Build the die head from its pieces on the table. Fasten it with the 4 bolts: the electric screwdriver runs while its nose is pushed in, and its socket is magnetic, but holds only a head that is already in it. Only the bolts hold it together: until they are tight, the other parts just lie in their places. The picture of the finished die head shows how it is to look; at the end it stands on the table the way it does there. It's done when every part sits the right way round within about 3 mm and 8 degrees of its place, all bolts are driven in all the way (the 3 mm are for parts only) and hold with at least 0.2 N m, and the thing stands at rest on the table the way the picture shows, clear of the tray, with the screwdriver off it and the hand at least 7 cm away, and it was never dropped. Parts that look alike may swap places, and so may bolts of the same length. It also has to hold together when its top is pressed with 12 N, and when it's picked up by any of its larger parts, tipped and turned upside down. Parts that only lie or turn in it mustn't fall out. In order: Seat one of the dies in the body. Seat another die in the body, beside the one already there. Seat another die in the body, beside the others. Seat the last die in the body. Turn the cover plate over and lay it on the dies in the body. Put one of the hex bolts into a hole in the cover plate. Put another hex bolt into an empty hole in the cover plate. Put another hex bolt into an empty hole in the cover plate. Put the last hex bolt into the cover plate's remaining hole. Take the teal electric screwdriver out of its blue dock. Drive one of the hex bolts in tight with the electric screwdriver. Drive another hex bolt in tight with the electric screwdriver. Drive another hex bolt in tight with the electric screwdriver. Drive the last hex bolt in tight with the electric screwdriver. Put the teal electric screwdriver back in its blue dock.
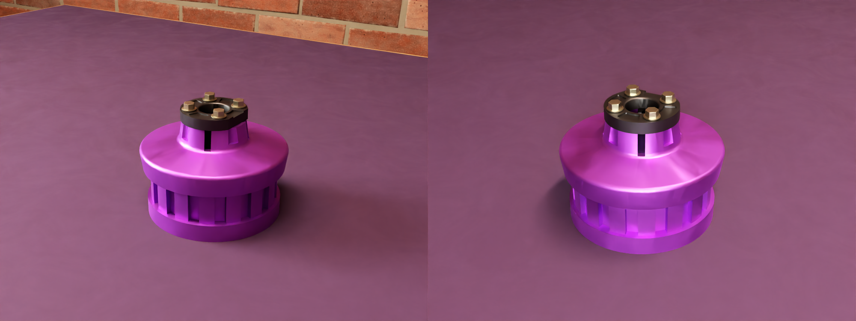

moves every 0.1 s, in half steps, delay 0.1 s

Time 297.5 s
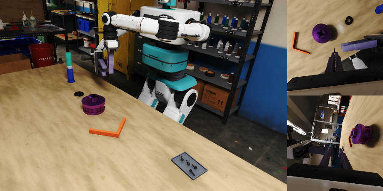C527 R455604515538501407499600501032e440588651 L463603506500600501473499596004e527538467

R494500511507490519500 L480510465498562501500
R493500514512488525503 L477512464498568501500
R490502519514486529500 L475514465500572500500
R489502522515484531500 L477514464500572500500
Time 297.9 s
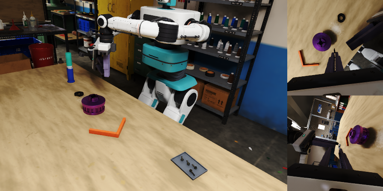C527 R454604518542511410487599506032e436581651 L458606500500600501515499599004e526540468

R489502522515484533500 L477514464499572503500
R489500522516484535494 L477514464499572503500
R487500522516484535500 L475514465500572500500
R483502522516484535500 L475514465500572500500
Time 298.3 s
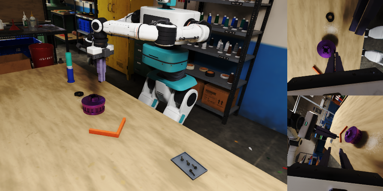C527 R451604523547532418461591514035e431571651 L453609493499600501565499576004e525543469

R483502522515484533504 L476514462498572501500
R486500523515484533500 L476514462499574503500
R486500523516484535500 L475516465501572502500
R484500524518486534500 L477514464500570500500
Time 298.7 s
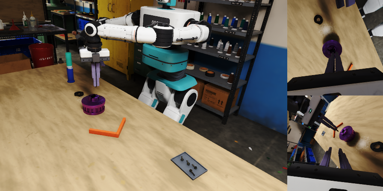C527 R447604528544556430434573517029e428563649 L446612484500600502597500523004e521546472

R482498525515486533500 L481518469498562501500
R482496525515484533500 L487526479498544501500
R481498523516484535500 L491530488498526501500
R481500523516484535500 L495530493498512501500
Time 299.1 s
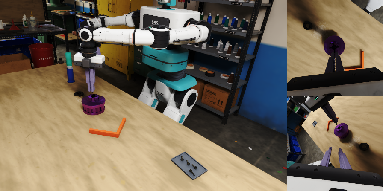C527 R443604534534575443416551516029e426560646 L443617479501600501599500483004e519548475

R483500522515484531500 L499522496500504500500
R484498519513486527500 L500510500
R489498515512490523500
R491498510509494516500
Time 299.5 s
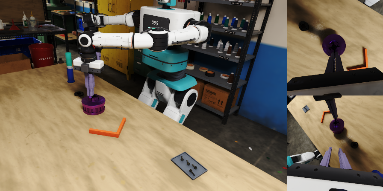C527 R439604539521586454405528510029e424558643 L443621479501600501598500480004e518550475

R493500505506496509500
hold
hold
hold
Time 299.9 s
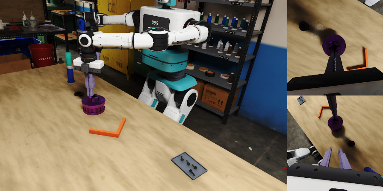C527 R438604540517589458403522509029e424558642 L443621479501600501598500480004e519550475

hold
R500500500
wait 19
L500502500
L500504500
L500506500
L500506500
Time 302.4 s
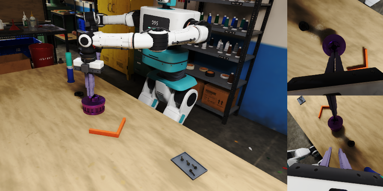C527 R438604540517589458403523509029e424558642 L443622479501600501598500480004e518550475

L498508501
L500508500
L500506500
L500506500
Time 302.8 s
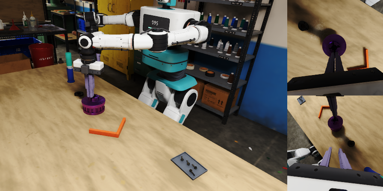C527 R438604540517589458403523509029e424558642 L442623479500600501598500480004e518551475

hold
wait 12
L502506499
L502504499
L504504499
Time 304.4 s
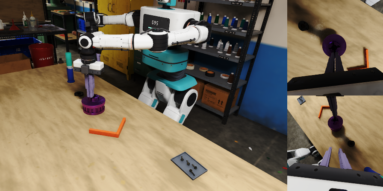C527 R438604540517589458403523509029e424558642 L442623479500600501598500480004e518551475

hold
hold
L500502500
hold
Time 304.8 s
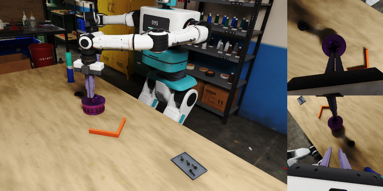C527 R438604540517589458403523509029e424558642 L443623478500600501598500480004e519551475

hold
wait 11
L499502496
L500504494
L500506494
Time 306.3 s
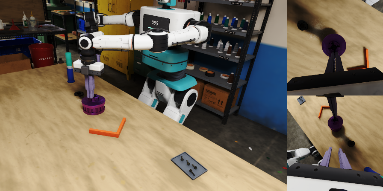C527 R438604540517589458403523509029e424558642 L442624478500600501598500480004e518551475

L499506492
L499506492
L500506494
L499506498
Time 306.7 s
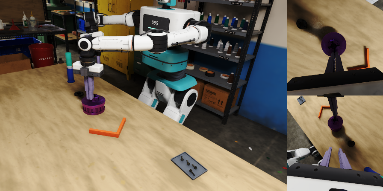C527 R438604540517589458403523509029e424558642 L442625476500600501598500480004e518552476

L500506500
L500508500
L500508500
hold
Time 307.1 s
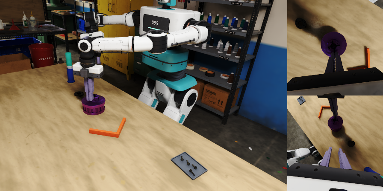C527 R438604540517589458403523509029e424558642 L442627476501600501598500480004e518553476

L500502500
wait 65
L500502500500500500515
L500502500500500500508
hold
hold
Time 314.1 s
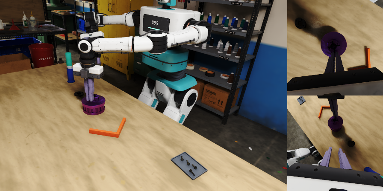C527 R438604540517589458403523509029e424558642 L442627476501600501598500480019e518553476

hold
hold
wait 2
L499498498
hold
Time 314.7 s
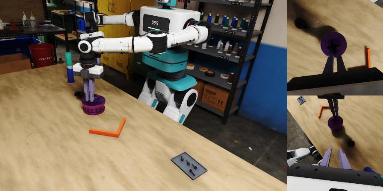C527 R438604540517589458403523509029e424558642 L442627476501600501598500480012e518553476

L500500500500500500505
L500498500
L500494500500500500514
L500490500
L500488500500500500509
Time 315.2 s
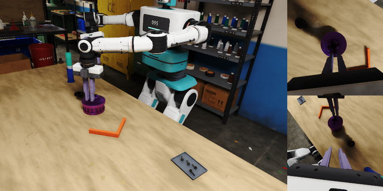C527 R438604540517589458403523509029e424558642 L442626476501600501598500480026e518552476

L499480503501510502500
L498470505501524502515
L499454507501540502500
L496438510503554501513
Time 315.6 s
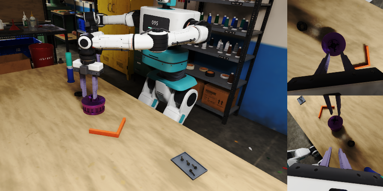C527 R438604540517589458403523509029e424558642 L442622477500600501596501471050e518550475

L491452521503564503500
L484484535503570503500
L483518533501566502500
L487544520501560502504
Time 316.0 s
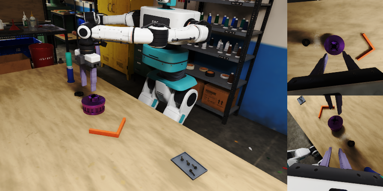C527 R438604540517589458403523509029e424558642 L440613483499600504567504426063e516547478

L494550511503548501500
L499540507501534502500
L498524505501520502500
hold
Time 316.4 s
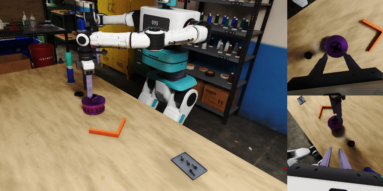C527 R438604540517589458403523509029e424558642 L439622485499600505540505408067e515552479

hold
hold
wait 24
L501502502
L502504506
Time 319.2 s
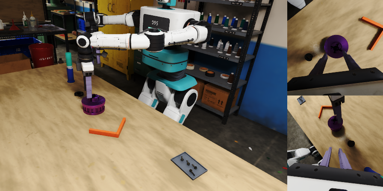C527 R438604540517589458403523509029e424558642 L439623486499600505539505408067e515552479

L504506509
L502506510
L500506506
L501508502
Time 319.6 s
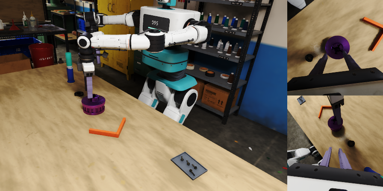C527 R438604540517589458403523509029e424558642 L439624487499600505539505408067e516552479

L500508500
hold
L501502502
L501502504
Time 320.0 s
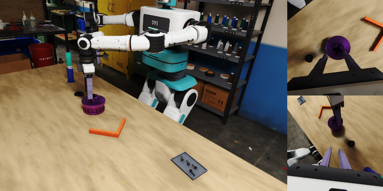C527 R438604540517589458403523509029e424558642 L439625487499600505539505408067e516553479

L501500504
L501500504
L501500504
L501500504
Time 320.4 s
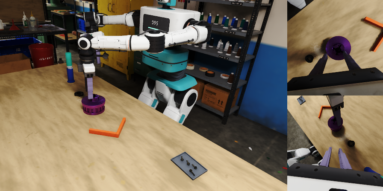C527 R438604540517589458403523509029e424558642 L440625488499600505539505408067e516553479

L501500504
L501500504
L501500504
L501500504
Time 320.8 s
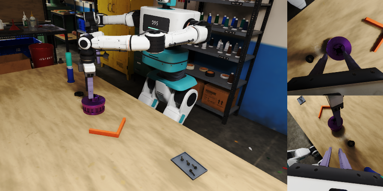C527 R438604540517589458403523509029e424558642 L440625489499600505539505408067e516553478

L501502504
L501502504
hold
L500500504
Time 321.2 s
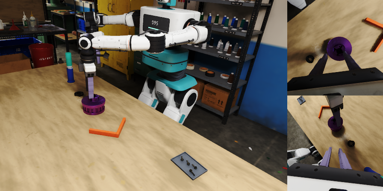C527 R438604540517589458403523509029e424558642 L440625490499600505539505408067e516553478

L499500503
L499500498
L499498496
L497494493
L497490488
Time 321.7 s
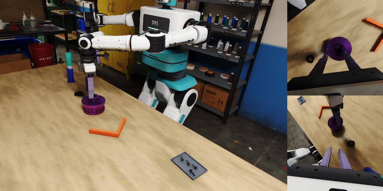C527 R438604540517589458403523509029e424558642 L440625489499600505539505408067e516553478

L499488486
L498492490
hold
hold
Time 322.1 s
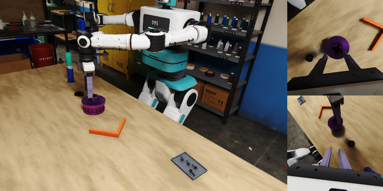C527 R438604540517589458403523509029e424558642 L440623487499600506539506408067e516552478

hold
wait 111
R500500500500500500510 L502500499
R491512495505500502500 L514496497
R477530486513500506527 L530490494
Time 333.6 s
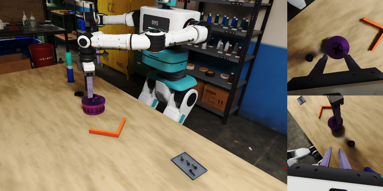C527 R437605539516590459403522509039e423558640 L441623487499600505539505408067e517552477

R464546474520502507500 L548484490498500501500
R452558467525502509512e482508417 L562480488
R446564461529502512500 L576476485
R443566460532504515506 L584474484501500497500
